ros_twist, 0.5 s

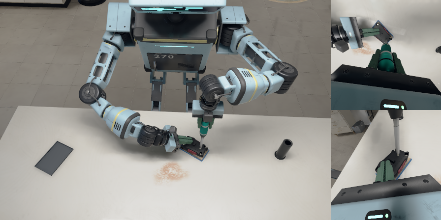R 467 81 50, -23 86 -46, 97 26 0, 2. L 493 133 209, 1 0 -100, 0 100 0, 32. Base. Camera 1127 16 1073, -63 -4 -78, -6 100 0

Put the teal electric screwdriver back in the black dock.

right_twist: {linear: {x: 0.000, y: -0.002, z: 0.002}, angular: {x: 0.00, y: 0.00, z: 0.00}}
right_gripper: {position: 0.006}
left_twist: {linear: {x: 0.001, y: 0.000, z: 0.003}, angular: {x: 0.00, y: 0.00, z: 0.00}}
left_gripper: {position: 0.000}
cmd_vel: {linear: {x: 0.000, y: 0.000}, angular: {z: 0.000}}
